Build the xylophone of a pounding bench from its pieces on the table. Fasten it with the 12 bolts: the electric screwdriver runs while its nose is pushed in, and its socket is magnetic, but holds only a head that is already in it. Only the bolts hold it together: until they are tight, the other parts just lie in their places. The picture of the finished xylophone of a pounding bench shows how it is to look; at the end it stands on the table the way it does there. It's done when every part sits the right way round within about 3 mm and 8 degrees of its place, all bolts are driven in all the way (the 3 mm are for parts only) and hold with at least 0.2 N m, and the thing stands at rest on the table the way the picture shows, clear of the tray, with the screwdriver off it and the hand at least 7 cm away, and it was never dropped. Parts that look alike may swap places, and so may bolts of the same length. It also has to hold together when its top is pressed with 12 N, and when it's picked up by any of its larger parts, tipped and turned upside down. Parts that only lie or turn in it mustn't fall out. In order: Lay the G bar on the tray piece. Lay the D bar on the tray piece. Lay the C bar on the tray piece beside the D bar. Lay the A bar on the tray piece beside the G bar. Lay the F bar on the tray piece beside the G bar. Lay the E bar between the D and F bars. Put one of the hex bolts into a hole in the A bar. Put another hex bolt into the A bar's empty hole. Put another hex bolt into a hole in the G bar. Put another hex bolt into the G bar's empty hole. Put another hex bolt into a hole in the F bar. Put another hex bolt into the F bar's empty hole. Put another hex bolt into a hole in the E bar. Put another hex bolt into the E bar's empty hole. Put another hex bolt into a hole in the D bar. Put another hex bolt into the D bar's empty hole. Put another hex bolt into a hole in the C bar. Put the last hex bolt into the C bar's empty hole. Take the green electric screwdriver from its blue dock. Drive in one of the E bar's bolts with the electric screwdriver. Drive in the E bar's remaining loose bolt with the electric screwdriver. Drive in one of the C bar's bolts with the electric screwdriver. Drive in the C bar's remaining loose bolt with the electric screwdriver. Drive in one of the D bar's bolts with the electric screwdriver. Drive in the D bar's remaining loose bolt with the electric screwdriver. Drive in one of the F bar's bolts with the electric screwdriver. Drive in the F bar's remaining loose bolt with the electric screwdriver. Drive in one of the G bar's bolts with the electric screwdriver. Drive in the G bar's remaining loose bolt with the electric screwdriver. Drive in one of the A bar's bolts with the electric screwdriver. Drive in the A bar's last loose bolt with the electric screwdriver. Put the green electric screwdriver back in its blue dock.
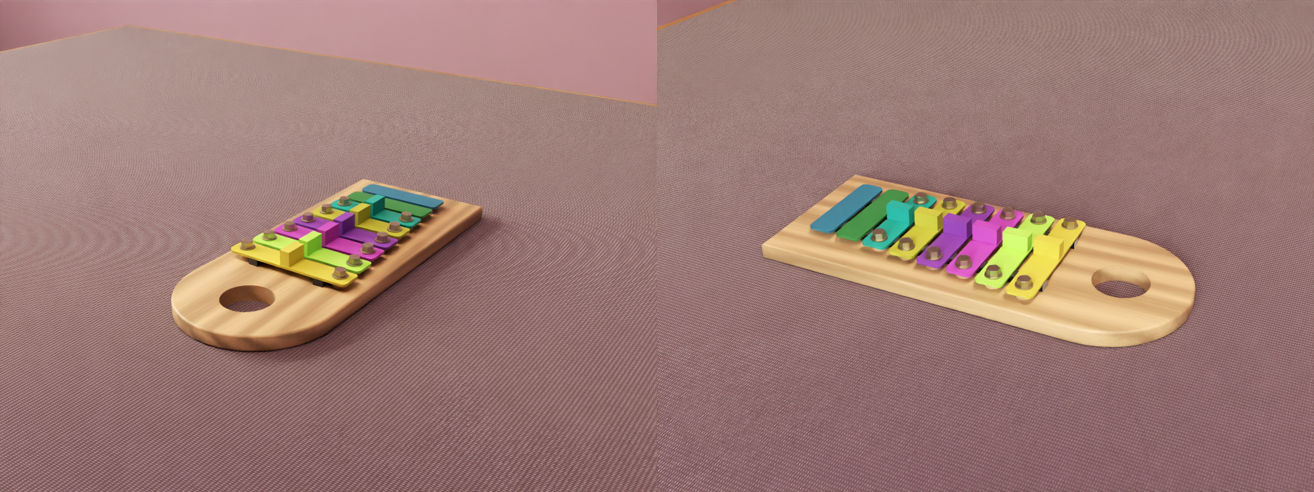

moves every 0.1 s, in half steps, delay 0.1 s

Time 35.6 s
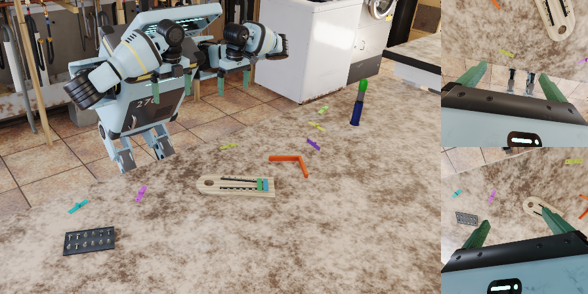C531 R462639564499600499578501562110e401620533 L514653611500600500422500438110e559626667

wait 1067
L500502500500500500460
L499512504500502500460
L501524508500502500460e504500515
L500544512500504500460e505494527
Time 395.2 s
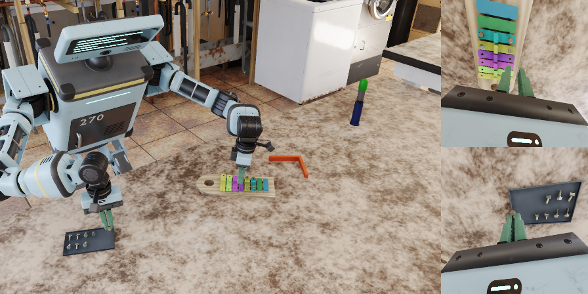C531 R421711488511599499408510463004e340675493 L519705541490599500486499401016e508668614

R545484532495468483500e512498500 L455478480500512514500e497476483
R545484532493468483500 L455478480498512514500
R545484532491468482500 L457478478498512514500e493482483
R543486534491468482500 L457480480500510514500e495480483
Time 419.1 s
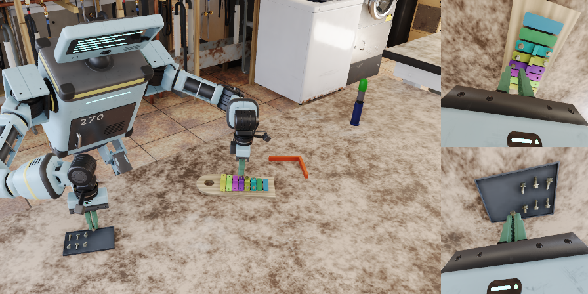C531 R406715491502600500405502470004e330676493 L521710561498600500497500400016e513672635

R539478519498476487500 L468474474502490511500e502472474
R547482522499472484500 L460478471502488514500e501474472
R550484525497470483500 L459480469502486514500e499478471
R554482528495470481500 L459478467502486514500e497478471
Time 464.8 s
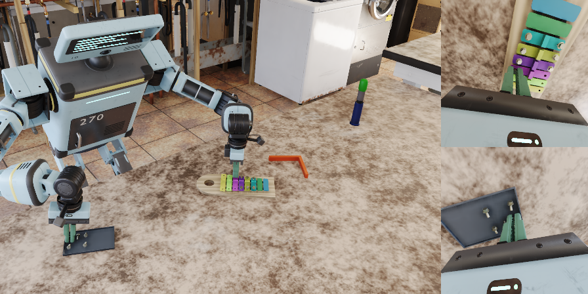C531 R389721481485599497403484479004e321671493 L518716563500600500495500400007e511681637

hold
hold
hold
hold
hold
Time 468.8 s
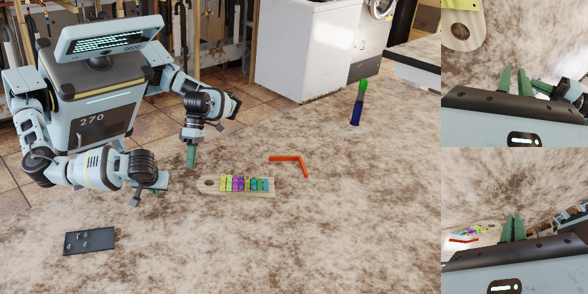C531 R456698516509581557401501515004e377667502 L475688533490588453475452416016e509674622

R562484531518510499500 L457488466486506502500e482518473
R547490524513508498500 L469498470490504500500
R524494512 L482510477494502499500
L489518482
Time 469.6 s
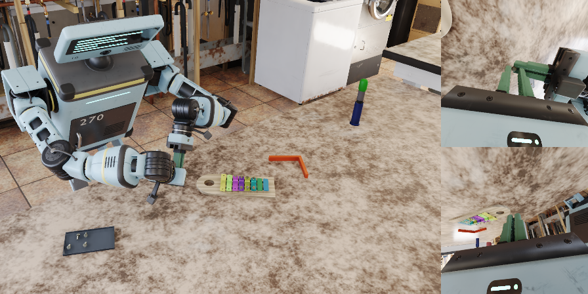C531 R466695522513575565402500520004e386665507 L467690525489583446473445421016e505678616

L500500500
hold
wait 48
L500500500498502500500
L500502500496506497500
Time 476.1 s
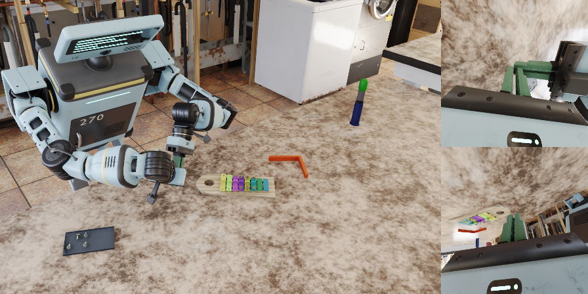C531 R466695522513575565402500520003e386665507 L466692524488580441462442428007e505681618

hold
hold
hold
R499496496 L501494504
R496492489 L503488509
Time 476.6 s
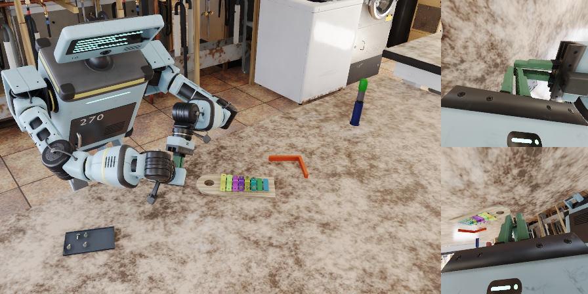C531 R466695521513575565402500520010e386665507 L466692524488580442462442428007e505680618

R489490480498500500500 L508482514
R481492470496498499500 L515482519504498501500
R466498464490496500500 L526490523510496502500
R448506461486496500500 L538500525516494503500
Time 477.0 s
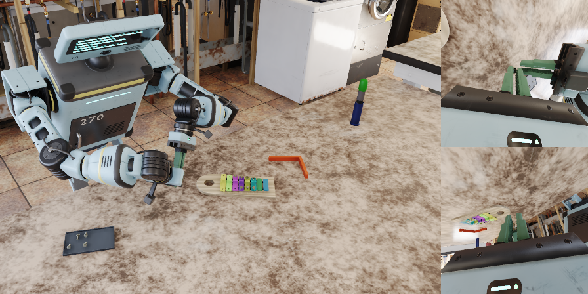C531 R463693516513576563402501519010e383663504 L469689527488581443463443427007e507678620

R430516459480494499500 L551510523520492501500
R420522458476492500500 L557518522522490500500
R416526459476490500500 L559526522524488500500
R417524461476490500500 L559528524524488502500
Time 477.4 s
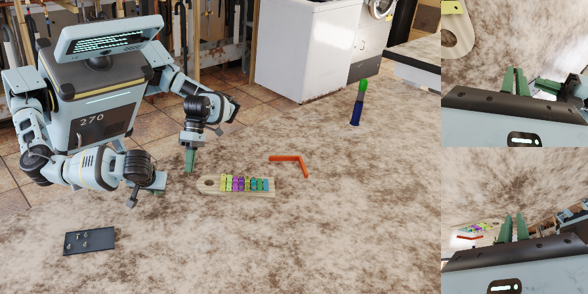C531 R448697508511586551401504514010e366666496 L480691532490589455469454417007e509676623

R415524463475492502500 L563526523524486500500e508484510
R415524463475492502500 L563524521522486500500
R419524462477490502500 L562524519523488498500
R422524460477490504500 L561526521525488498500
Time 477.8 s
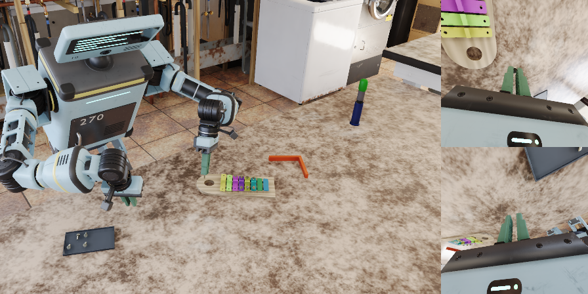C531 R430702499508593535400506506010e349666492 L493697537493595470478469407007e510673624

R419524462475490504500 L559524520523486498500
R417526461475490504500 L559524520523486498500
R417524463477490504500 L559522520523488496500
R417522463477490504500 L557524520521488496500
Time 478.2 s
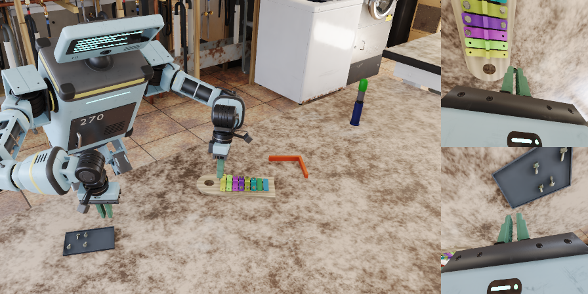C531 R412708491504598517400504498010e333666491 L506702542496599487487486402007e510671622

R425524465479490504500 L548526516517490495500
R436528471481492503500 L538528513515492496500
R455530478486494502500 L525528508511494498500
R472530485491496503500 L511528504
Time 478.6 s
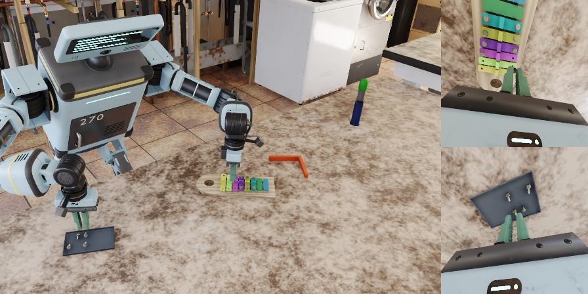C531 R397713484501600502400501491010e320666492 L516708545499600499494499400007e509670620

R487524492 L504524501
R496518497 L502516500
R500510500 L500508500
R502504500
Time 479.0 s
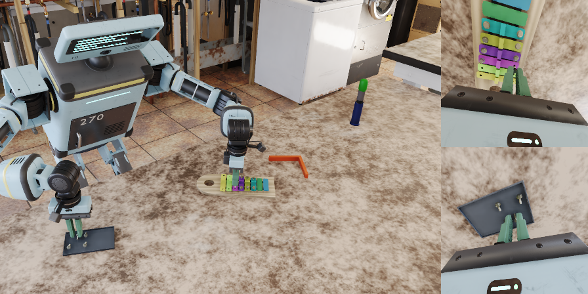C531 R394718482500600500401500490010e318667493 L517712545500600500494500400007e509672621

hold
L500500500
hold
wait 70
R498502500 L500504500
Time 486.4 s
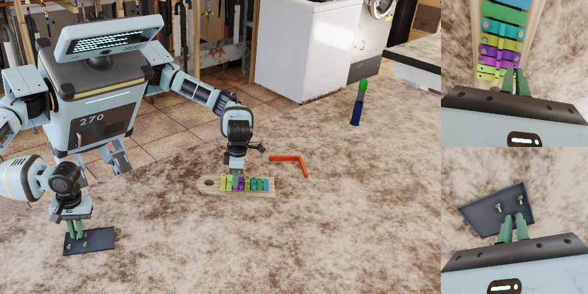C531 R395718482500600500401500490010e319667493 L517713545500600500494500400007e509672621

R498504498 L502508502
R498506498500498500500 L500510502
R500510498 L498506500
R500510500 L498504500
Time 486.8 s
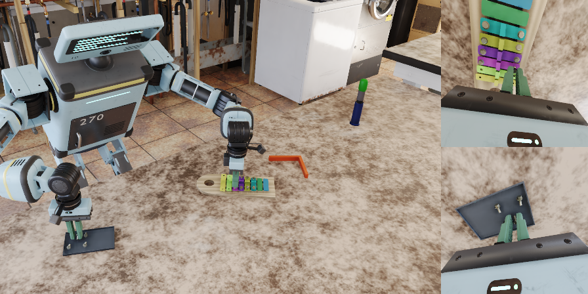C531 R394719482500600500401500489010e318668493 L517714545500600500494500400007e509673621

R500510500 L502502498
R500508500
R500508500 L502500500
L500504502
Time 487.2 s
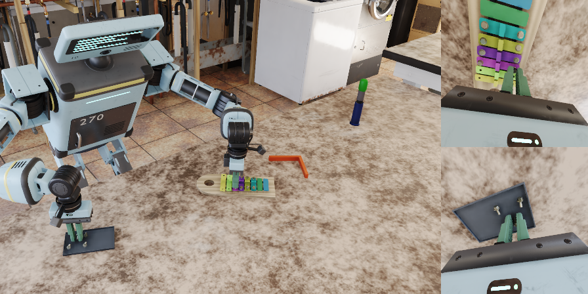C531 R394721482500600500401500489010e318668493 L517715545500600500494500400007e509673621

R500502500 L498508502
R500500500500500500490 L498510500
hold
L502504498
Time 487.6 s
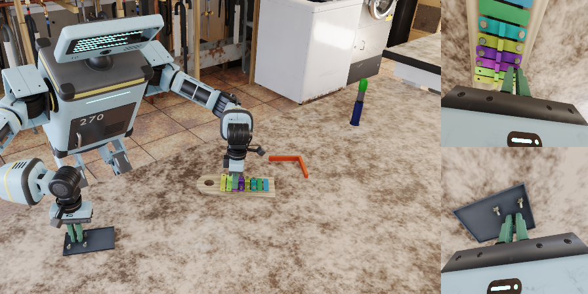C531 R394722482500600500401500489004e318668493 L517716545500600500494500400007e509674621

L502502500
L502502502
L500502502
hold
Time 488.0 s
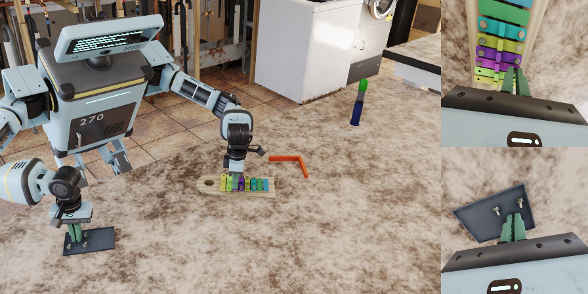C531 R394722482500600500401500489004e318668493 L517716545500600500494500400007e509674621

hold
L500504500
hold
hold
Re502542511 Le474552485
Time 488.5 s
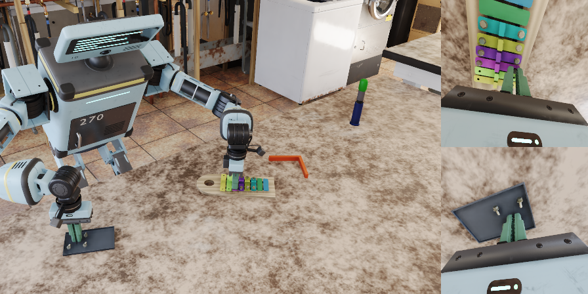C531 R394722482500600500401500489004e318668493 L517716545500600500494500400007e509674621

hold
hold
hold
hold
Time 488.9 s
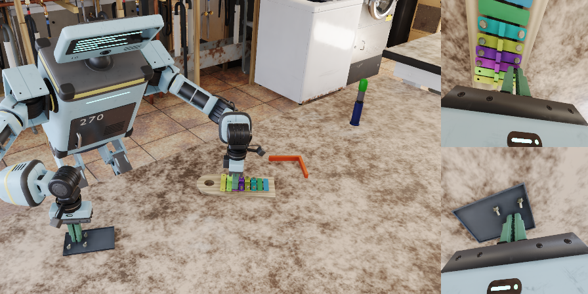C531 R394722482500600500401500489004e319674494 L517716545500600500494500400007e506680619

hold
hold
hold
hold
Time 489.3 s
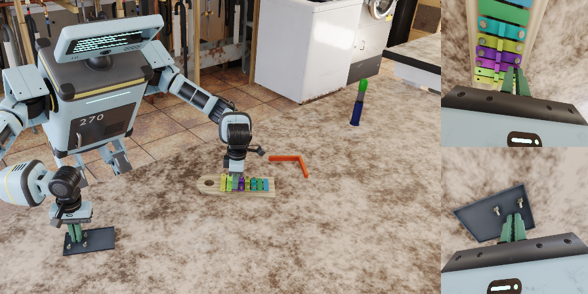C531 R394722482500600500401500489004e319674494 L517716545500600500494500400007e506680619

hold
hold
hold
hold
hold
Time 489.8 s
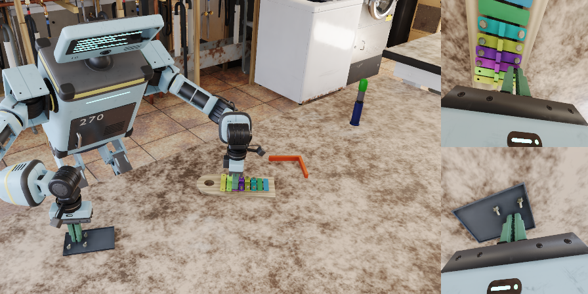C531 R394722482500600500401500489004e319674494 L517716545500600500494500400007e506680619

hold
hold
hold
hold
hold
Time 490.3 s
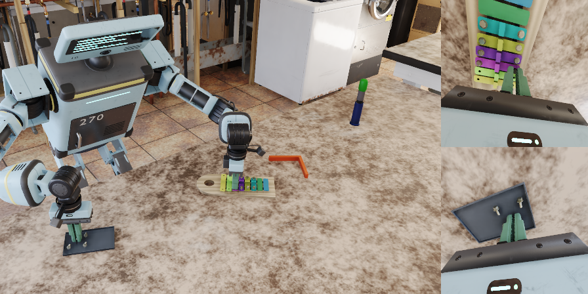C531 R394722482500600500401500489004e319674494 L517716545500600500494500400007e506680619

hold
hold
L500502502500500500514
L500502502500500500509
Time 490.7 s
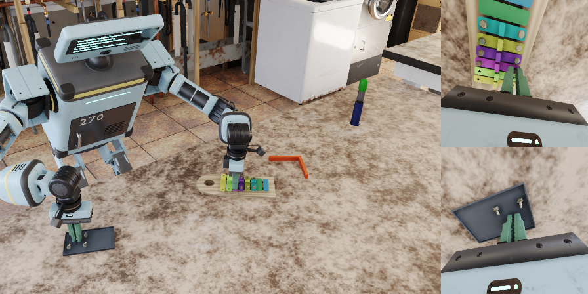C531 R394722482500600500401500489004e319674494 L517716545500600500494500400007e506680620

L500502500
hold
R500496500 L498496498
R500490500 L500488500
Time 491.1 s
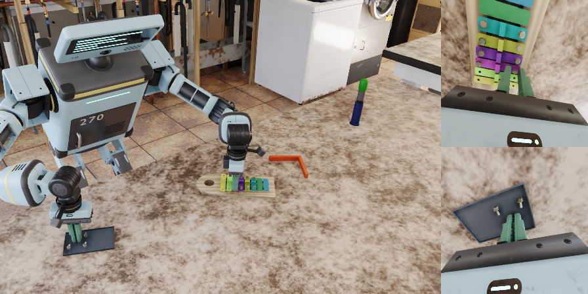C531 R394721482500600500401500489004e319674494 L517716546500600500494500400016e506680620

R502480502 L498480500e510478502
R508470503502502498500 L494470497498500502500e515468505
R521466510506502499500 L485466493494502501500e515468507
R535466518511504498500 L473464491489504502500e514474511
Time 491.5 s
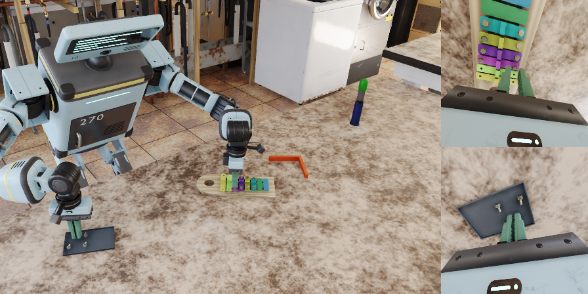C531 R395717483500600501401501490004e321672493 L516711545500600499494499400016e508675620

R554470530514506498500 L463466490487504504500e514476515
R570474539521508497500 L452468484485504504500
R582474543523510496500 L447470481483504503500
R582478545523510496500e570486496 L445474478481506505500
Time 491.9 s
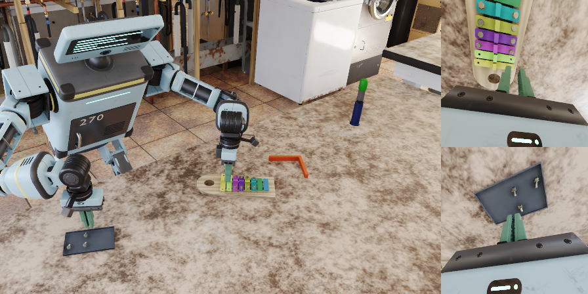C531 R408710489502599514400503495004e335673492 L507704542498599489491488401016e510672622

R582478545523510496500 L445474480481506505500
R580476544523510498500 L444472482481504503500
R581478547525510498500 L444474482481504503500e500504502
R582478545525510498500 L446472483481504503500
